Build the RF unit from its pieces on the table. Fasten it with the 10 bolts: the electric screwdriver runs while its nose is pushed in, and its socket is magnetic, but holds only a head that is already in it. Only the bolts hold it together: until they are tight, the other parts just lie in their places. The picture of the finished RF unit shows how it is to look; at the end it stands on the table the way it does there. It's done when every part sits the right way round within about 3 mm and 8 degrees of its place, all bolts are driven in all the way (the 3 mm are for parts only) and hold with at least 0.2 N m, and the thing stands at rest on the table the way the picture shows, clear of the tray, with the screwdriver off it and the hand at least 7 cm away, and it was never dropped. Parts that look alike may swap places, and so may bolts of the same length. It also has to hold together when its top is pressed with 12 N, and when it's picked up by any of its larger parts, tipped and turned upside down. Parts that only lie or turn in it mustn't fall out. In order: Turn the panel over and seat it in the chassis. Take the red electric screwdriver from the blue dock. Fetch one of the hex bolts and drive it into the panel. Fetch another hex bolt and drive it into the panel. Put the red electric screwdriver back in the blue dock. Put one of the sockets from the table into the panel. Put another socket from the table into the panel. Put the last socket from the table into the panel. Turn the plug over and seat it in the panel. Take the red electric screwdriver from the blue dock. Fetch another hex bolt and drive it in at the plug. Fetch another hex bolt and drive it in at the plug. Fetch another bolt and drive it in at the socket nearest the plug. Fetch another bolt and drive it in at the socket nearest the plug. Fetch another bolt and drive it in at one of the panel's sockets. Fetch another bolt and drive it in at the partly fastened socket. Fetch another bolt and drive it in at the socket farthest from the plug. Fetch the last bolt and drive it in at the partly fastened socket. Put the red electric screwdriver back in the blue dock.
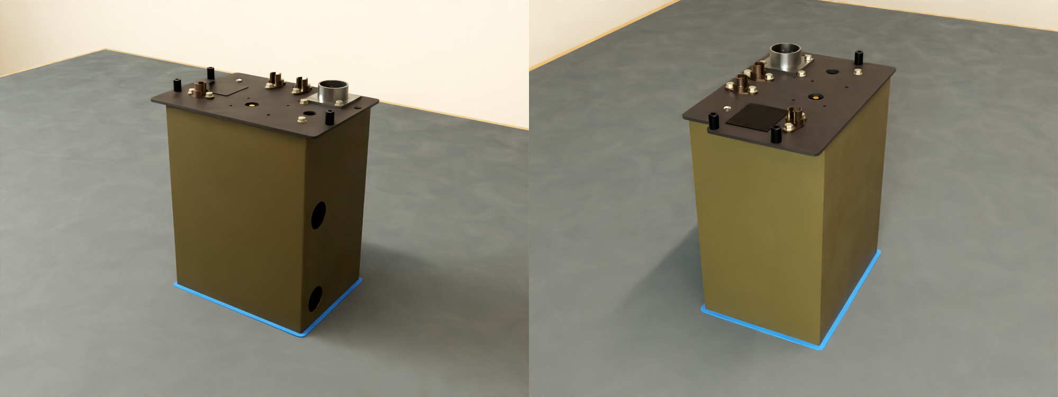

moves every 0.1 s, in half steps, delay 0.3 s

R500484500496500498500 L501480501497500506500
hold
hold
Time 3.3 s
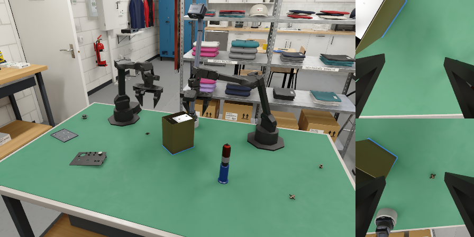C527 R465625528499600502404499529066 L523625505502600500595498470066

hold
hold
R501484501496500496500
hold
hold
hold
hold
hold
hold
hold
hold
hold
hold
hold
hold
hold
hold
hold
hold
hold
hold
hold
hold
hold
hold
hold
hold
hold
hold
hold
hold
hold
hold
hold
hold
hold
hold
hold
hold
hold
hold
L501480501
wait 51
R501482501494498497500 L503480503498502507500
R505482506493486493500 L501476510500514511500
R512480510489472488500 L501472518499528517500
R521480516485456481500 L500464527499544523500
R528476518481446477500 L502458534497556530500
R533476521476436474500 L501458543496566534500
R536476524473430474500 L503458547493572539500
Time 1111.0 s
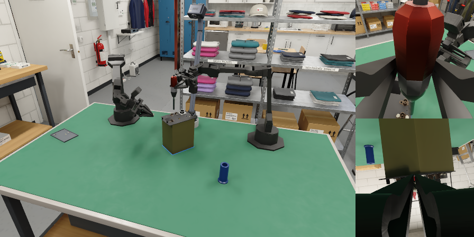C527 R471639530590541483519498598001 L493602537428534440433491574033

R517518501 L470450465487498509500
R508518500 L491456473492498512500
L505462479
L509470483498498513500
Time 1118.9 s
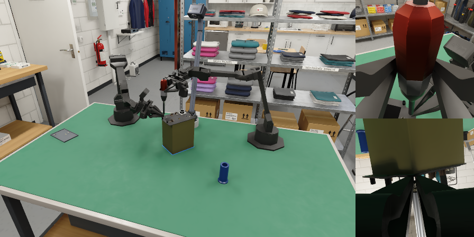C527 R482640530593531478524497597001 L482604526431531435430492571033

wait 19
L513460502
L513470505
L513482505
L511492500
L510500499
L509502497
L507504496
L507506496
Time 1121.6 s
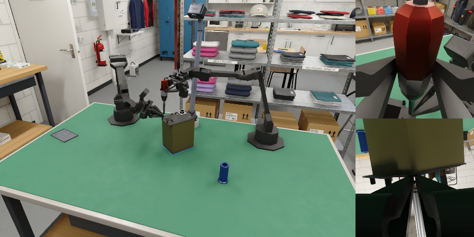C527 R482640530593531478524497597001 L482605526431530434430491571033

L506506497
L506506497
L503508497
L501508499
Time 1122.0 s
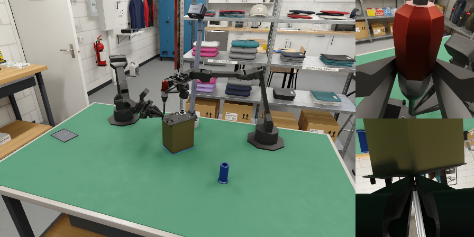C527 R482640530592531478524497597001 L483606526430528435430491571033

L499500499
R503500503 L496488496
L494476497
L492470500
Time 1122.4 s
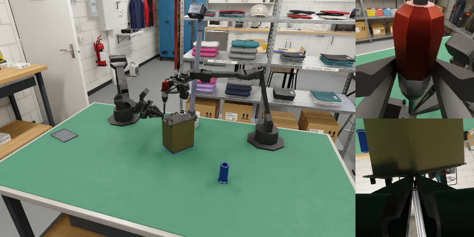C527 R482640530592531478524497597002 L483606526430528435430490571033

L493470501
L496470501
hold
hold
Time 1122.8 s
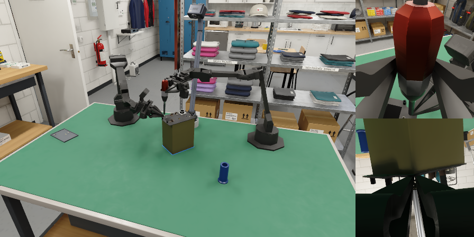C527 R482640530593531478524497597001 L483605526430529435430492571033

hold
hold
hold
hold
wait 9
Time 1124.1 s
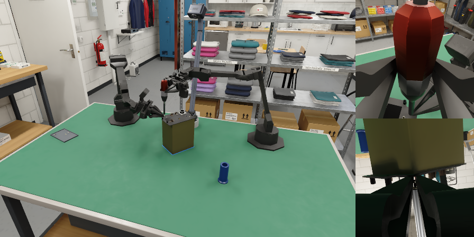C527 R482640530593531478524497597001 L482605526431531434430492571033

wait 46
R503500503500500500514
R503500503500500500508
hold
hold
hold
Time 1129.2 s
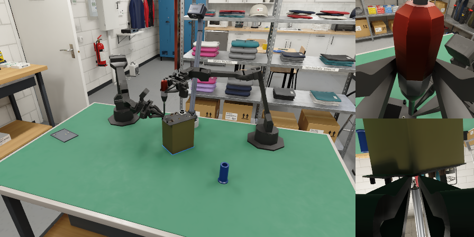C527 R482640530593531478524497597010 L482605526431531434429492570033

hold
hold
hold
hold
hold
R501500501499498501500
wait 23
R500496500 L503458503
R489472497496500498500 L510430499498502510500
R472448496493500498500 L520400495498502513500
R441446498497502500500 L533390491501502513500
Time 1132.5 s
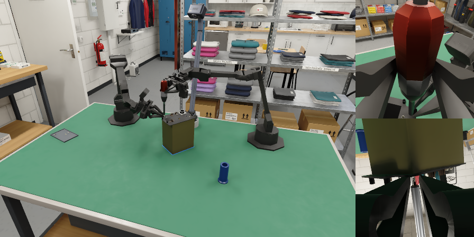C527 R483640531593531478524497597009 L482606526431531435429492570033

R412454502503504503500 L550390489504502513500
R392480504514508509500 L563400491502498514500
R382510508525510518500 L567420495498494513500
R379530511535512523500 L555450501
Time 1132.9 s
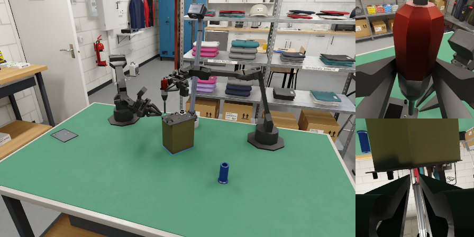C527 R478637531592532479523496597009 L483603526431533435430494571033

R376538514537514525500 L539466510494498508500
R375540512539518527500 L528470515
R372538512539522527500 L522470512
R374538511539526527500 L521468508
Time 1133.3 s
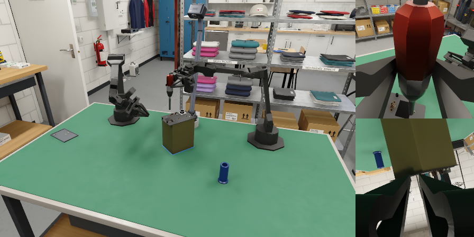C527 R460640532588544480530482594009 L490598525433532433428493569033

R372538509537528525505 L518464505500502511500
R371538508537530525500
R369536509536534527500 L515452505
R368536511536536527500
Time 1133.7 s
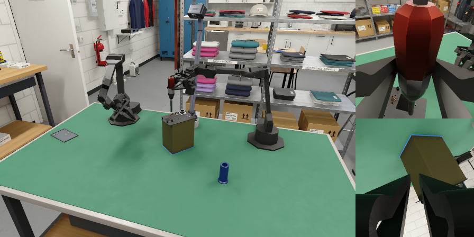C527 R440649534578560483545466583009 L491602527433532433428494569033

R366536515536538527500
R365534516534540525500
R365534519532544525500
R365532519530544527500
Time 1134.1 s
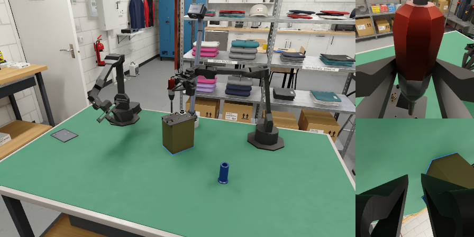C527 R420656537565574485564457564014 L492604527433533433428494569033

R365532522527546526500
R365530525527546526500
R363528526524548526500
R363526529523548528500
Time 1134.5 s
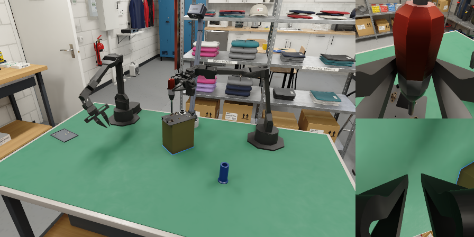C527 R400663541551585487582456538014 L492604527433533433428494569033

R363524532520548528500
R364524536519548529500
R363522540517548528500
R363518543516548529500
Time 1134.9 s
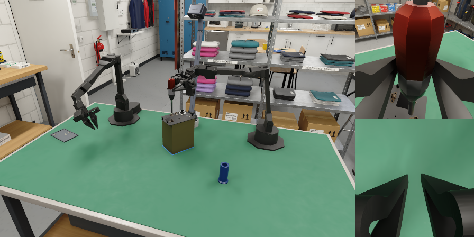C527 R379669546536593489593464508014 L492604527433533433428494569033

R362516546513546529500
R365514546512546530500
R371512546509544530500
R380510544507540529500
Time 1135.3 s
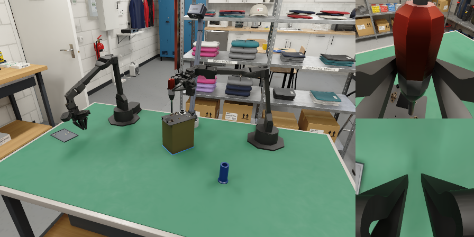C527 R359674553521598493595478480014 L492604527433533433428494570033

R391508541505536526500
R405508536503530521500
R422510531501524518500
R451518524501516513500
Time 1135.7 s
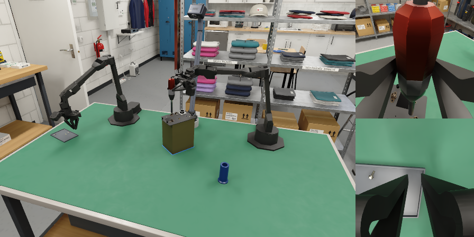C527 R341677561505600496590493457014 L492604527433533433428494570033

R474524516501508507500
R488520508
hold
hold
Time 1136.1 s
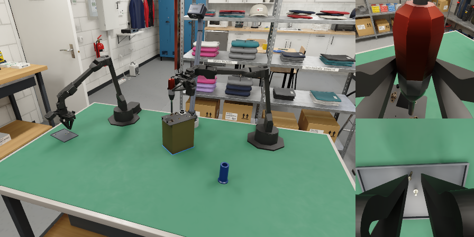C527 R331680566497600498584501446014 L492604527433533433428494570033

R497498503
hold
hold
R496496501
hold
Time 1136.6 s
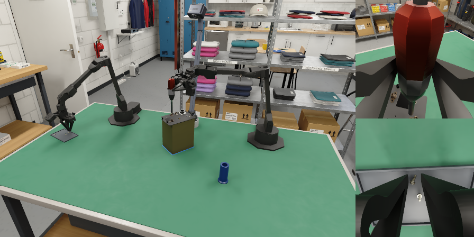C527 R331683567497600498584502446014 L492604527433533433428494570033

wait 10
L513446502498502513500
hold
hold
hold
hold
hold
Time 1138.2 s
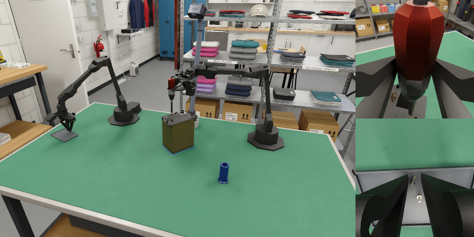C527 R331683567497600498584501446014 L492603527433532433428494570033

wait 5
L514450503
L515454505
L517458509
L518458511
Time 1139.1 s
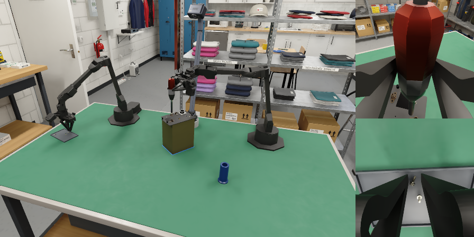C527 R331683567497600498584501446014 L492603527433532433428494570033

L517458509
L515456505
L513454499
L513454496
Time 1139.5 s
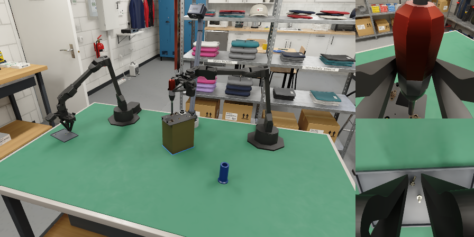C527 R331683567497600498584501446014 L492605528433532433428494570033

L516456499
L517458503
L515460508
L512458510
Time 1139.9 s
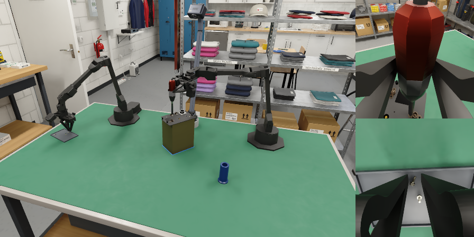C527 R331683567497600498584501446014 L492606529432532434429494570033

L511454506
L512454495
L510456490
L512456489
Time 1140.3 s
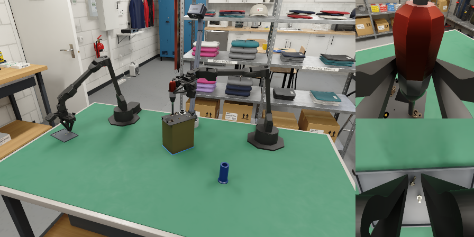C527 R331683567497600498584501446014 L493607529432532434429494570033

L512458489
L512462492
L512464492
hold
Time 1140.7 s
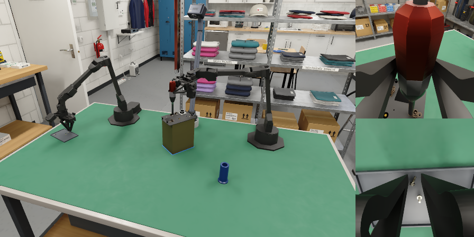C527 R331683567497600498584501446014 L493607529432532434429494570033

hold
hold
hold
hold
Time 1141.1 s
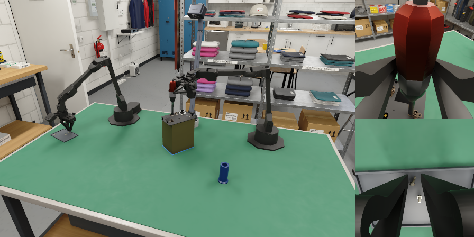C527 R331683567497600498584501446014 L493607529431531434429493570033

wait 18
L507466496
L504470499
hold
hold
L503466497
L500460492
L499458490
L500458489
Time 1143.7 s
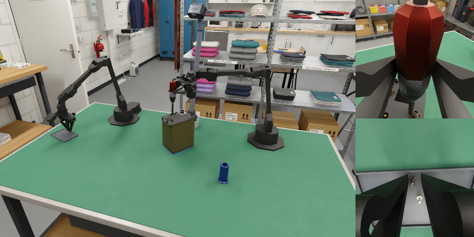C527 R331683567497600499584501446014 L493607529432531434429493570033

L502460490
L503464494
L504464496
L507466496
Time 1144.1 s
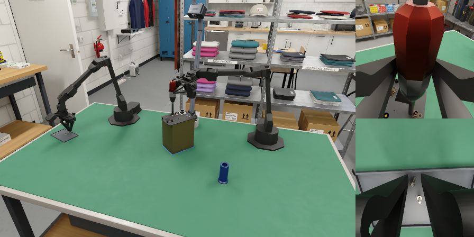C527 R331683567497600499584501446014 L493607529432531434429493570033

hold
hold
L507466496
hold
hold
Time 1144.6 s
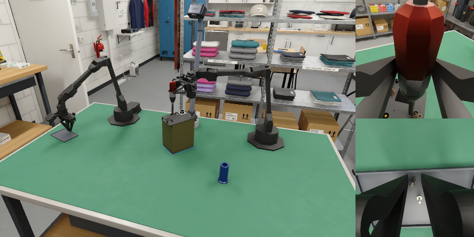C527 R331683567497600499584501446014 L493607529432531434429493570033

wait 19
L509468497
L510478502
L514490506
L514506509
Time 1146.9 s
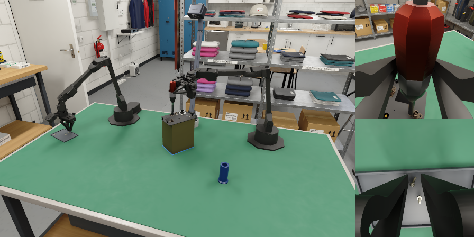C527 R331683567497600499584501446014 L493607529432531434429493570033

L512516508
L508514509
L504510507
L503508506
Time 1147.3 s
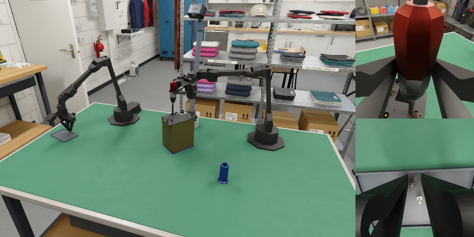C527 R331683567497600499584501446014 L494608529431529433429492570033

hold
L503508506
hold
hold
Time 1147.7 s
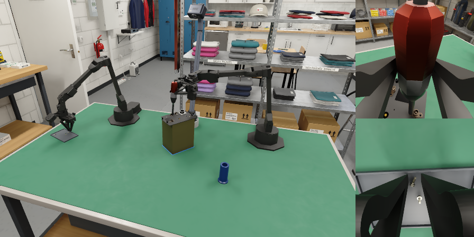C527 R331683567497600499584501446014 L495608529431527433429491570033

hold
hold
hold
hold
